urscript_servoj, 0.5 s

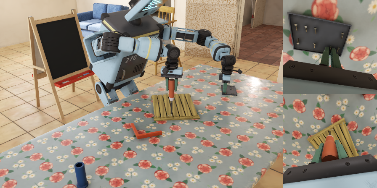R joints 140 29 -115 95 -71 75 119, 532 -143 186, 0 1 -100, -86 -50 0, 34. L joints 108 47 -97 76 -92 75 61, 579 352 18, -2 -1 -100, 52 -85 0, 7. Torso joints 390. Base. Camera 1414 -1212 810, -66 62 -43, 70 71 -4
servoj([2.4504, 0.4982, -2.0119, 1.6496, -1.2328, 1.3037, 2.0716]) # right
rq_move(176) # right
servoj([1.8768, 0.8185, -1.6851, 1.3204, -1.6130, 1.3088, 1.0623]) # left
rq_move(238) # left
set_torso([0.390])
set_base([0.000, 0.000, 0.0000])

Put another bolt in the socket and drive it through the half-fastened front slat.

servoj([2.4406, 0.4972, -2.0159, 1.6513, -1.2422, 1.2938, 2.0749]) # right
rq_move(255) # right
servoj([1.8727, 0.8166, -1.6857, 1.3170, -1.6143, 1.3045, 1.0611]) # left
rq_move(245) # left
